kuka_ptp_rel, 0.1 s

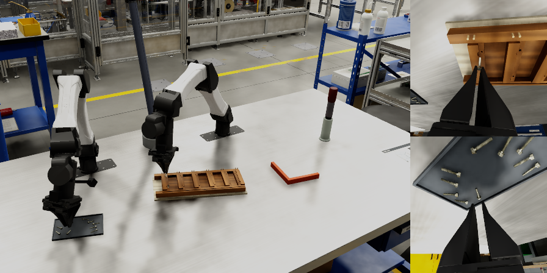R joints -25 9 115 33 99 20, 375 -460 37, 28 -30 -91, 73 68 -1, 11. L joints 59 39 65 62 95 20, 293 -94 63, 20 -16 -97, 63 78 0, 6. Camera 1417 -640 873, -75 47 -48, 52 85 2

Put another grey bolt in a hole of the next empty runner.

R: PTP_REL {A1 0.50, A2 -1.12, A3 3.00, A4 -3.68, A5 0.79, A6 0.11}
L: PTP_REL {A1 -0.02, A2 0.01, A3 0.56, A4 -0.57, A5 -0.25, A6 -0.13}
L: GRIP(2.9)
